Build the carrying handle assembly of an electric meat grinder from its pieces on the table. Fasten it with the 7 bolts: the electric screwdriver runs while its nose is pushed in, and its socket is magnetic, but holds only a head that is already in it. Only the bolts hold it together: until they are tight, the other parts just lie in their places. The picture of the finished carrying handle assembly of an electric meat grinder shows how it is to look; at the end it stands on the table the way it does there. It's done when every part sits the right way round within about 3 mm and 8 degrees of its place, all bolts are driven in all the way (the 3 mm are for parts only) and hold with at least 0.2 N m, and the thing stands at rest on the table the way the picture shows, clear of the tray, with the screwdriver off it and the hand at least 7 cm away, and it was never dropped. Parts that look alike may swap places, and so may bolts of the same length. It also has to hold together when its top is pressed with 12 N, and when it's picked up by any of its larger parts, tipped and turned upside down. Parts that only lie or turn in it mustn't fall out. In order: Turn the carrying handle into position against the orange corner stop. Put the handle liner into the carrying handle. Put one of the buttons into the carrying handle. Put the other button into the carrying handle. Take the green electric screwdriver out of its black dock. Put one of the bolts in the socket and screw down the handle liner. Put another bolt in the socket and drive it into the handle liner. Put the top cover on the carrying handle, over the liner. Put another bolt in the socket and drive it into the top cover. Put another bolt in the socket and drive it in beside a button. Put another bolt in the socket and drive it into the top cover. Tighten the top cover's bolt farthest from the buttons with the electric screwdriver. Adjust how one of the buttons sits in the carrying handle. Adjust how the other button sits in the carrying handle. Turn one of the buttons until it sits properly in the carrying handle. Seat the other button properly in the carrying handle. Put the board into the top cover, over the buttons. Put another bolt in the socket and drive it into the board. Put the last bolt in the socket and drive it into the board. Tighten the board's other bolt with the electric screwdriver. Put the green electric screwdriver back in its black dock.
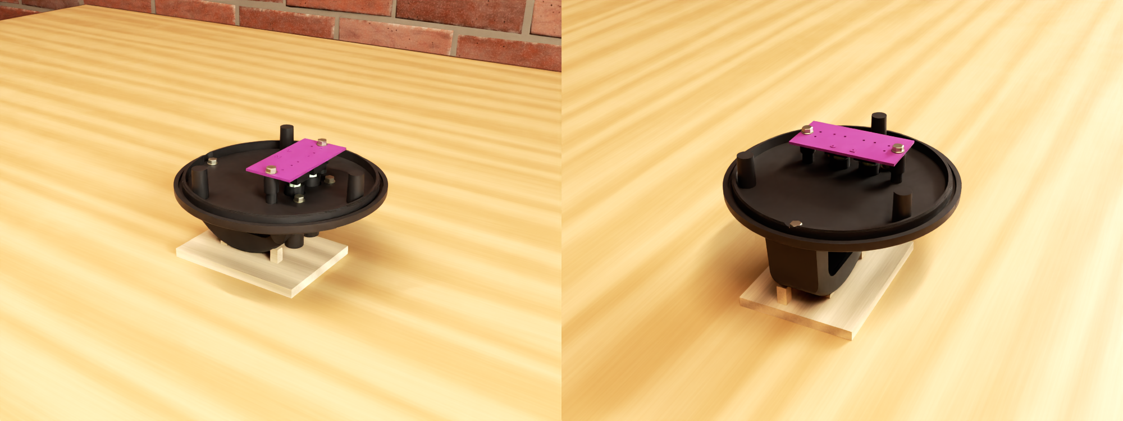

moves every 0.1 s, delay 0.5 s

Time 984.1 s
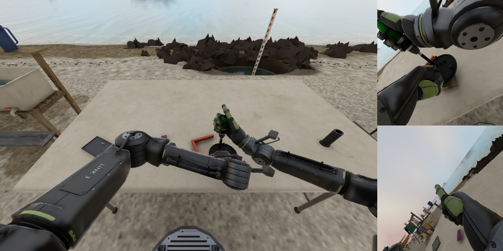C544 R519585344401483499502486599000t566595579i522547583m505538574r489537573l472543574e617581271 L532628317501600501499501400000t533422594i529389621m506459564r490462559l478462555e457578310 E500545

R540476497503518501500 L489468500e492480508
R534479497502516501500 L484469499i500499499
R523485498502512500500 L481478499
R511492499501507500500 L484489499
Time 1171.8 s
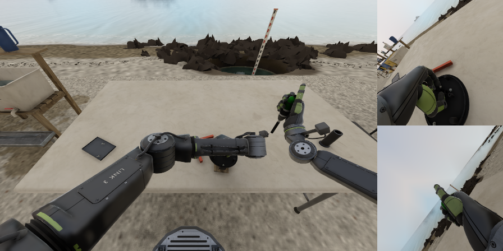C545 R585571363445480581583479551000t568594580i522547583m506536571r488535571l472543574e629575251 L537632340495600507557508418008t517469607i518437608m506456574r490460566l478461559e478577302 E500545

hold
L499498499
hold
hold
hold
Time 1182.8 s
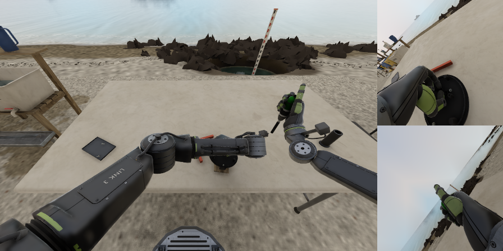C545 R585571363445480581583479551000t568594580i522547583m506536571r488535571l472543574e629575251 L537632340496600506557508418001t517466606i519444608m506456567r490459560l479460554e478577302 E500545

hold
hold
hold
hold
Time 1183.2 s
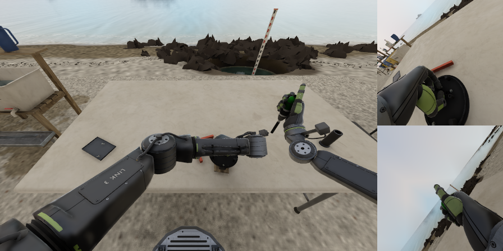C545 R585571363445480581583479551000t568594580i522547583m506536571r488535571l472543574e629575251 L537632340495600507560508420001t517466607i519444608m506456567r490459560l479460554e479577302 E500545

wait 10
Lt501497498
hold
hold
hold
hold
hold
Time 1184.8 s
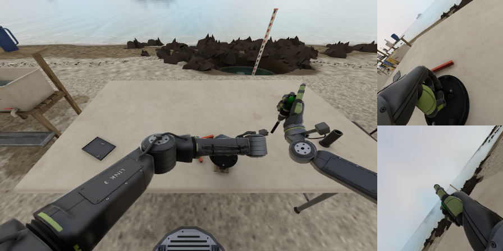C545 R585571363445480581583479551000t568594580i522547583m506536571r488535571l472543574e629575251 L537631340495600507560508420000t517466606i519444608m506456567r490459560l479460554e479577302 E500545

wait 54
L499498499500501500500
L499498499500503500500
L498498499500505500500t500497498
L498499499500505500500
L499499500500505500500e497496502
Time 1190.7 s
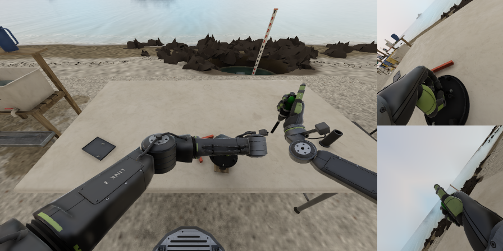C545 R585571363445480581583479551000t568594580i522547583m506536571r488535571l472543574e629575251 L537631340495600507560508420000t517466606i519444608m506456567r490459560l479460554e479577302 E500545

L499498500500505500500
L499498500500505500500
L499499499500505500500
L499499499500505499500
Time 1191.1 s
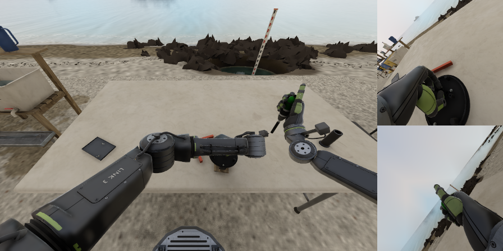C545 R585571363445480581583479551000t568594580i522547583m506536571r488535571l472543574e629575251 L537631340495600507555508417000t517466606i519444608m506456567r490459560l479460554e477577303 E500545

L499499499500505499500
L499498499500504500500
hold
L499499499
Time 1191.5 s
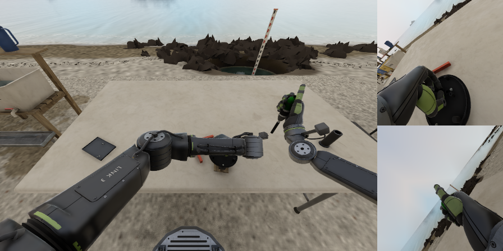C545 R585571363445480581583479551000t568594580i522547583m506536571r488535571l472543574e629575251 L537632340496600507548508413000t517466606i519444608m506456567r490459560l479460554e475576304 E500545

hold
hold
hold
hold
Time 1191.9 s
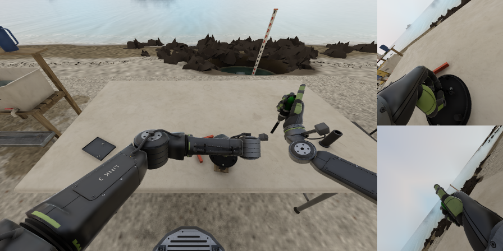C545 R585571363445480581583479551000t568594580i522547583m506536571r488535571l472543574e629575251 L537632341496600507544508410000t517466606i519444608m506456567r490459560l479460554e474576304 E500545

hold
Lt500498499
hold
hold
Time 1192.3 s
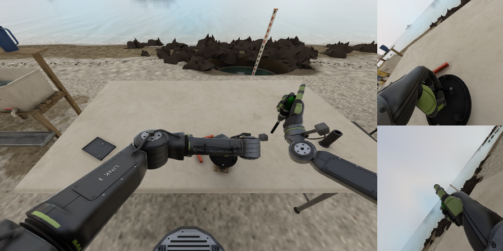C545 R585571363445480581583479551000t568594580i522547583m506536571r488535571l472543574e629575251 L537632341496600507544508410000t517466606i519444608m506456567r490459560l479460554e474576305 E500545

hold
hold
hold
hold
hold
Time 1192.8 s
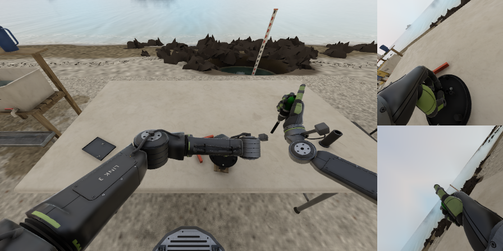C545 R585571363445480581583479551000t568594580i522547583m506536571r488535571l472543574e629575251 L537632341496600507544508410000t517466606i519444608m506456567r490459560l479460554e474576305 E500545

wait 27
L499498500501503500500
L499498500501505500500
L498498500500505500500
L498498500500505500500t500498499e496503500
L499499499500505500500i500501500
L499499498500498500500e504498499
Li500501500
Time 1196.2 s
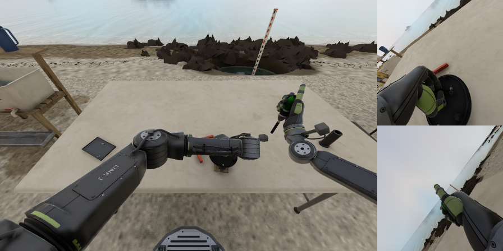C545 R585571363445480581583479551000t568594580i522547583m506536571r488535571l472543574e629575251 L537632341496600508540509409000t517464606i519446607m506456567r490459560l479460554e473576305 E500545

L500498499t500499501i500501500
hold
Li500502499
Lt500498500
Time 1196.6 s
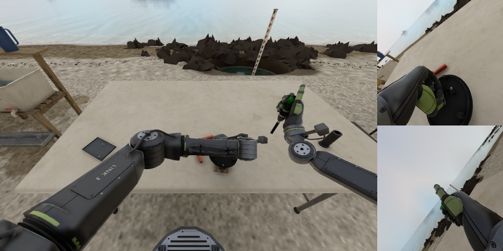C545 R585572363445480581583479551000t568594580i522547583m506536571r488535571l472543574e629575251 L537632341496600508537508407000t517463605i519447607m506456567r490459560l479460554e471577305 E500545

hold
Li500502500
hold
hold
Lt501498499
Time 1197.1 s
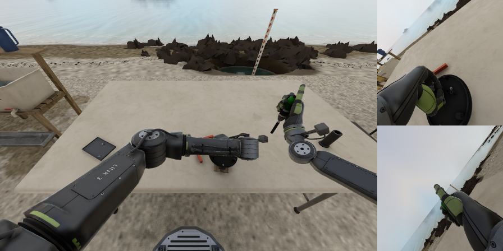C545 R585571363445480581583479551000t568594580i522547583m506536571r488535571l472543574e629575251 L537632341496600508538508408000t517461606i519449607m506456567r490459560l479460554e472576305 E500545

Li501502499
hold
Li500502499
Li500502499
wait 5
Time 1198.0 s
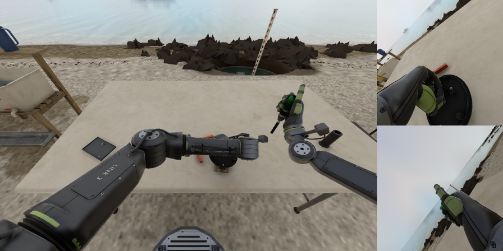C545 R585571363445480581583479551000t568594580i522547583m506536571r488535571l472543574e629575251 L537632341496600508538508408000t518461606i519449607m506456567r490459560l479460554e472576305 E500545

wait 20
L499499499500501500500
L499499500500503500500
L499499500500504500500e496505500
L499499500500504499500
L499499499500504499500e496507499
L499498499501505500500
L499499499500505500500
L499499500500505500500
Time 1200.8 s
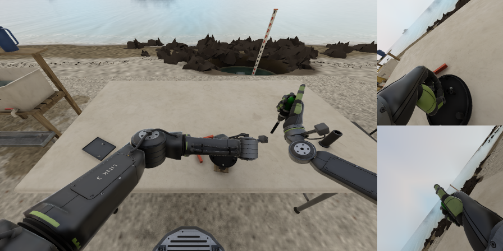C545 R585571363445480581583479551000t568594580i522547583m506536571r488535571l472543574e629575251 L537632341496600508536508407000t518461606i520449607m506456567r490459560l479460554e471577305 E500545

L499498500500505500500
L499499499500504500500
L498499499500503500500
hold
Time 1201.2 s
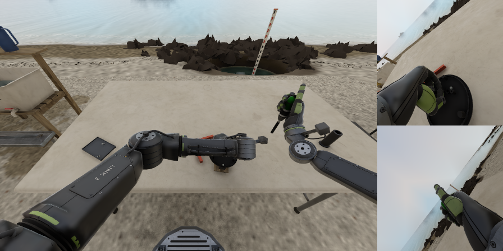C545 R585571363445480581583478551000t568594580i522547583m506536571r488535571l472543574e629575251 L537632341497600508529509405000t518461606i520449607m506456567r490459560l479460554e469578306 E500545

hold
hold
L500499499
hold
